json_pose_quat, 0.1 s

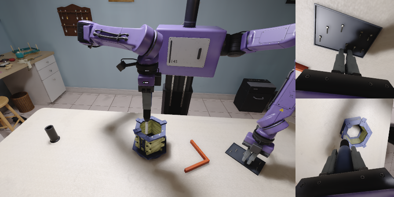R 472 -156 321, -1 1 -100, -100 -7 1, 35. L 445 304 36, 11 -10 -99, 59 81 -1, 9. Base. Camera 889 -95 620, -82 -12 -56, -15 99 1
{"right": {"position": [0.472, -0.156, 0.321], "rotation": [0.001, -0.732, 0.681, 0.007], "gripper": 0.035}, "left": {"position": [0.445, 0.304, 0.036], "rotation": [0.067, 0.309, 0.948, -0.030], "gripper": 0.009}, "base": [0.000, 0.000, 0.000]}

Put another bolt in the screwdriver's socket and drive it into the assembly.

{"right": {"position": [0.472, -0.156, 0.322], "gripper": 0.025}, "left": {"position": [0.446, 0.307, 0.035], "rotation": [0.065, 0.313, 0.947, -0.022]}}
